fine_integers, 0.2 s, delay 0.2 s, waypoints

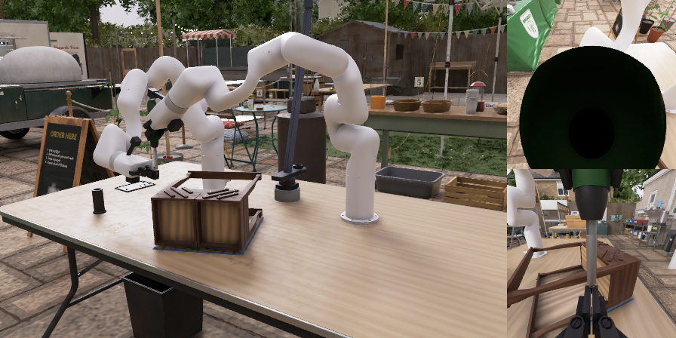R 480 -218 178, 0 99 -12, 100 0 0, 2. L 481 -187 318, -7 -77 -64, -100 9 0, 29. Camera 1466 958 544, -77 -59 -23, -60 80 -3
47984,-21832,17759,-12981,-12988,-11474,185,48058,-18732,31825,16071,-17591,7591,2941

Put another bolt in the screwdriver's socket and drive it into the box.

48075,-21853,17835,-12981,-12986,-11476,40,48101,-18679,31273,16195,-17493,7648,0
